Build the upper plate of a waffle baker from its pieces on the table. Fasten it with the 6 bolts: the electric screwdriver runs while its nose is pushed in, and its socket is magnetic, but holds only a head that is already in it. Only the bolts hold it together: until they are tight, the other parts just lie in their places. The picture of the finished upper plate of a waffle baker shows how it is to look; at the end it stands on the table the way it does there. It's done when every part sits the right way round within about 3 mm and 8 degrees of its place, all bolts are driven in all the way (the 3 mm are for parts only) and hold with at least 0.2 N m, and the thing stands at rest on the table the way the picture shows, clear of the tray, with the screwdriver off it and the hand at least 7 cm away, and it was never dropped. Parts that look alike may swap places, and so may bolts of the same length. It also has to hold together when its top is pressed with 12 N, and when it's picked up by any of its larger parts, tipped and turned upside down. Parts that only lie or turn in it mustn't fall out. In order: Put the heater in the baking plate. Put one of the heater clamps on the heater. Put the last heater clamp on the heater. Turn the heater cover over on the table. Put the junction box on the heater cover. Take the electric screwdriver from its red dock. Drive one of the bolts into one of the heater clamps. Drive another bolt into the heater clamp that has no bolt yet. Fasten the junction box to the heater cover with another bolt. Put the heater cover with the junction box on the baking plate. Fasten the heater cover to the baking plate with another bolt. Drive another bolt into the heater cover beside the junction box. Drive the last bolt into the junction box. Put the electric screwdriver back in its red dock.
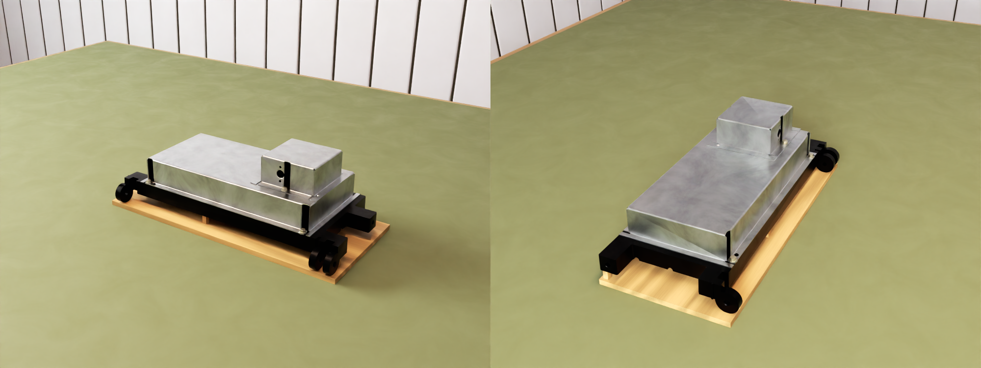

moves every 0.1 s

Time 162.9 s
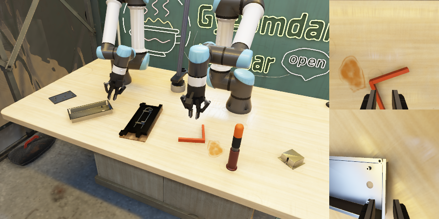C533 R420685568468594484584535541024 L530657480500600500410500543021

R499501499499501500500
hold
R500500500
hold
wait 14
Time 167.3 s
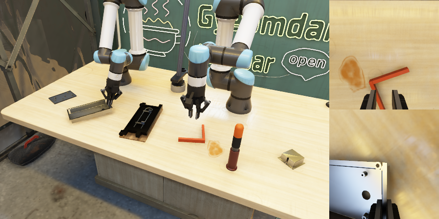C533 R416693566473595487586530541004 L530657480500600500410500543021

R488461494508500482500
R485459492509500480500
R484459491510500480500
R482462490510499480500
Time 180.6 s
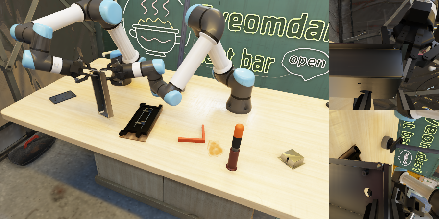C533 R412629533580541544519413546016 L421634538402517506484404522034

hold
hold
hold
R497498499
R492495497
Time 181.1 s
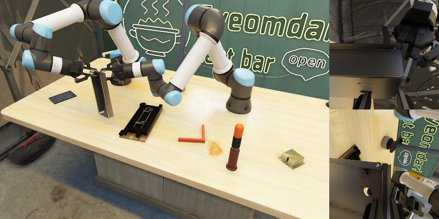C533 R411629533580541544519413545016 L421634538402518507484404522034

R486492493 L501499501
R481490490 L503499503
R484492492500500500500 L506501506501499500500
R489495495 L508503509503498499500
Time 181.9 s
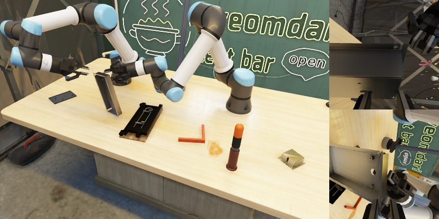C533 R403625529580541544520413546016 L424639545403525502475403501034

R500500500 L495516513520491492500
L495517512520491493500
L497516510517492494500
L498515508515493496500
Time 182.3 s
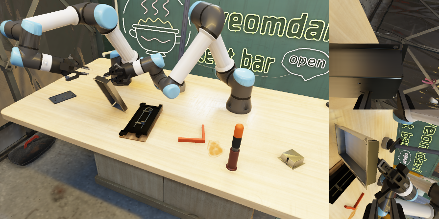C533 R403625529580541544520413546016 L422646550406535498467411469034

L498512506509495497500
L499508503504498498500
L500504501502499500500
L501502500501500500500
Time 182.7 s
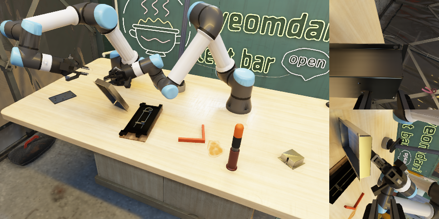C533 R403625529580541544520413546016 L421650552407538497467415459034

hold
L500499500
hold
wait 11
L498500499501500499500
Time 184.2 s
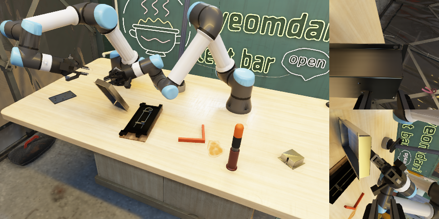C533 R403625529580541544520413546016 L421650552407538497466415460034

L494504494505500497500
L489511487509500493500
L484516480513500490500
L480520474516500488500
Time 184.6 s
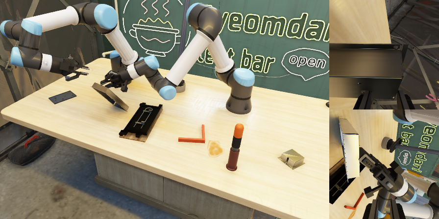C533 R403625529580541544520413546016 L417655547411546502459424450034

L480524472517500487500
L482527472517500487500
L484530474517500487500
L484533475518500486500
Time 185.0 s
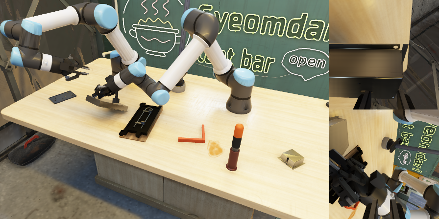C533 R403625529580541544520413546016 L408666535422561517446450433034

L485535478518500486500
L486536481518500486500
L488535484517500487500
L490534487516499488500
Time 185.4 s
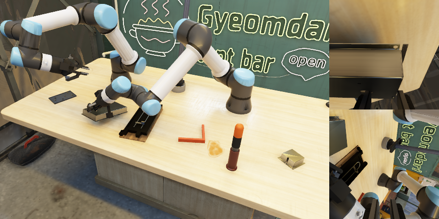C533 R403625529580541544520413546016 L401682527436569535438482423034

L494527491513499491500
L497520494510500493500
L499513496506500495500
L500509497504500496500
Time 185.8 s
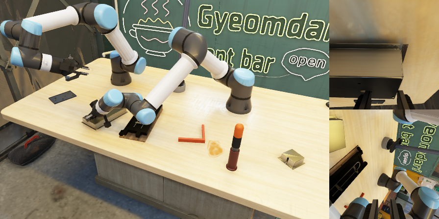C533 R403625529580541544520413546016 L400691524443569545438499422034

L500507498503500497500
L500504498502500498500
L500501499
hold
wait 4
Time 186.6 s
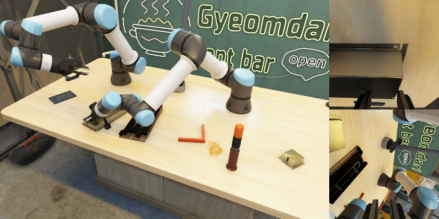C533 R403625529580541544520413546016 L399693523445570546438503422034

hold
hold
hold
hold
hold
hold
hold
hold
hold
hold
hold
hold
hold
hold
L500500500501500500500
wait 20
L500500500500500499515
L500500500500500499504
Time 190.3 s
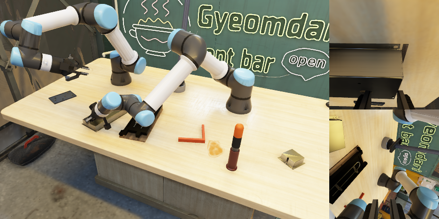C533 R403625529580541544520413546016 L399693523445569547438503422036

hold
hold
hold
L499499500499500499500
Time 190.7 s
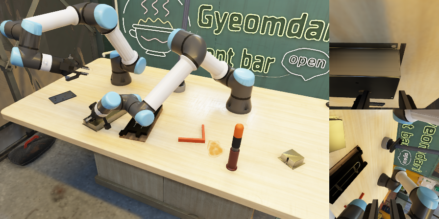C533 R403625529580541544520413546016 L400693523446570547438504422039

L499498501497500497500
L499497501495500494500
L500496500493500491500
L499494500492500490500
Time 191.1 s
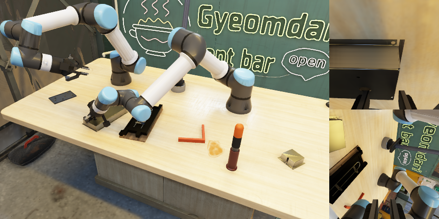C533 R403625529580541544520413546016 L399692523452577542438504422039

L500492500493500491500
L503487500494501494500
L509483499495502497500
L520483496495504499500
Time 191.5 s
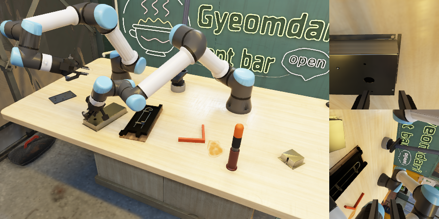C533 R403625529580541544520413546016 L401686523460584535437503422039

L532489493495506500540
L542492492495508501540
L547495492494510501540
L549498492494511500512
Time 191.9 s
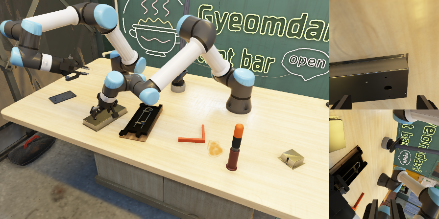C533 R403625529580541544520413546016 L418683520462587533429495430081

L549498493494511500500
L550496492494511500500
L550495493494510500500
L549497493494510500500
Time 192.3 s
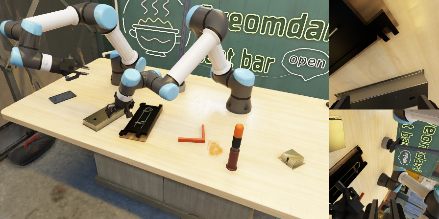C533 R403625529580541544520413546016 L436681517465589530420489441083

L550499493494511500500
L549499492495511499500
L550498490495511499500
L550498490494511500500
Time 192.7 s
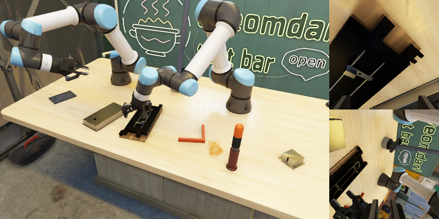C533 R403625529580541544520413546016 L461680513469591527411483457083

L552499489494512500500
L553499489495512499500
L555499488495512499500
L556498487494513499500
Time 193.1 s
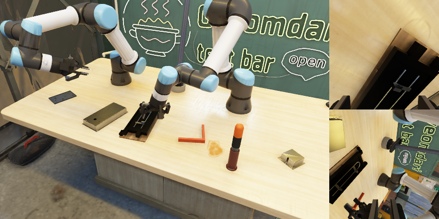C533 R403625529580541544520413546016 L484679509472593524406479475083

L558498485494513499500
L560499484494514499500
L561501484494514499500
L562502483494514498500
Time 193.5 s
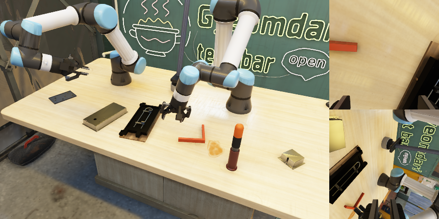C533 R403625529580541544520413546016 L510679502476595521403477496083

L562502482494514498500
L562501482495514498500
L561501481495514498500
L561501481494514498500
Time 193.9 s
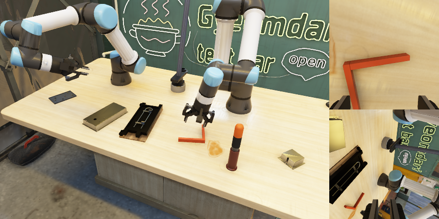C533 R403625529580541544520413546016 L537680494481597517404478519083

L558502482494514498500
L557502483495514498500
L554503483496513497500
L552503483496512497500
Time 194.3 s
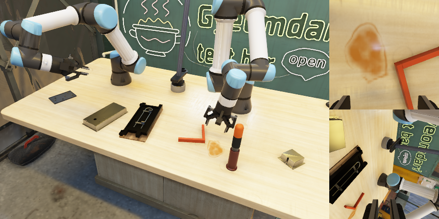C533 R403625529580541544520413546016 L561680487485598513410481539083

L552502482495513497500
L551501480495513498500
L550501480496512498500
L549503481497511497500
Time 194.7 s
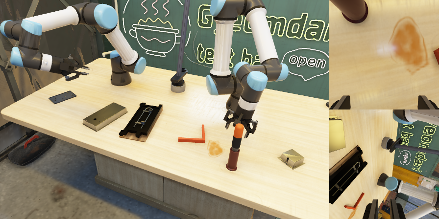C533 R403625529580541544520413546016 L583681479489599509419485556083

L550504482497511497500
L550505483496512497500
L549505483496512497500
L547504482497511497500
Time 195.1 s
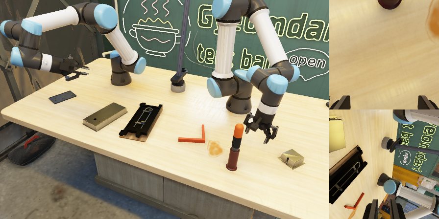C533 R403625529580541544520413546016 L604683472493600506430491570083

L548504480497511497500
L547503480497511497500
L546504481497511497500
L546503483497511497500
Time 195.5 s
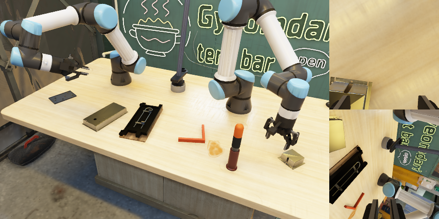C533 R403625529580541544520413546016 L624684463497600503442496581083

L544504485497511497500
L534506489498508498500
L524508492499505498500
L512507495499503498500
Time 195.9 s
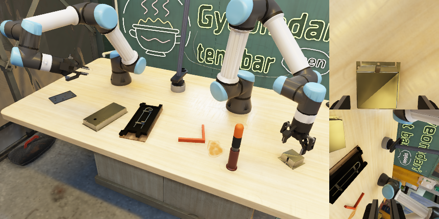C533 R403625529580541544520413546016 L638687459499600501452499588083

L505505497
hold
hold
hold
hold
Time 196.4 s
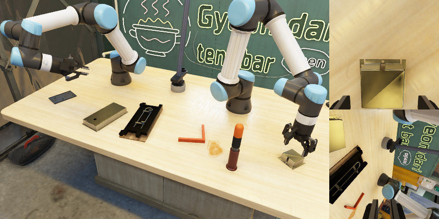C533 R403625529580541544520413546016 L640688458500600500454500589083

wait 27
L500501500
L500503500
L501506499
L501514499
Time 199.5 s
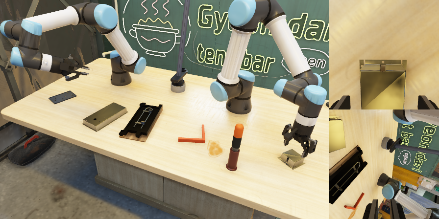C533 R403625529580541544520413546016 L640690458500600500454500589083

L500522499500501501500
L500525499
L501520499
L501513499
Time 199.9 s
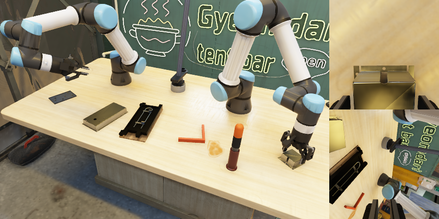C533 R403625529580541544520413546016 L641699457499600500454499589083

L500508500
hold
L500500500
hold
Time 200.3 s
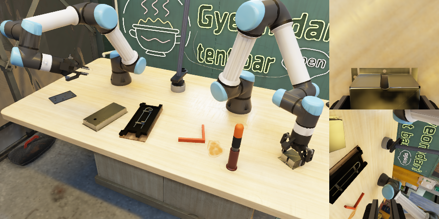C533 R403625529580541544520413546016 L641701457500600500454500589083

L500500500500500500460
L500500500500500500460
L500500500500500500460
L500501500500500500490
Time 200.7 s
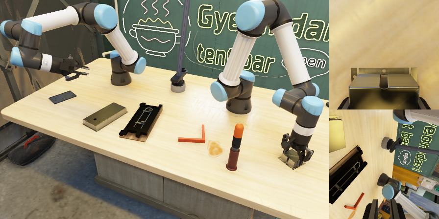C533 R403625529580541544520413546016 L641701457500600500454500589066

L500500500500500500490
L500500500500500500490
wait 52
L500499500
R499501501500500501500 L500497500
R496504504499500502500 L500489500
R492508508498500504500 L498481501500499500500
R488514514497500506500 L491476505500497500500
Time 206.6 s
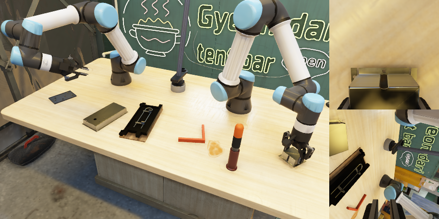C533 R402626530579543543522414546016 L641698457500600500454500589066

R485518519495500508500 L482476509500496500500
R482520521495500510500 L473480515500493500500
R480521523495500511500 L464485520500490500500
R480521524494500511500 L458488523501489500500
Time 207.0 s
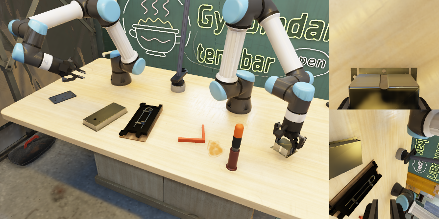C533 R393636540573556540533421552016 L629688464500600499445501583066

R479521523494500511500 L456490524501489500500
R477522524494500511500 L454492524500488501500
R476522526494500511500 L452494524500487501500
R477521526495500512500 L450495523501486501500
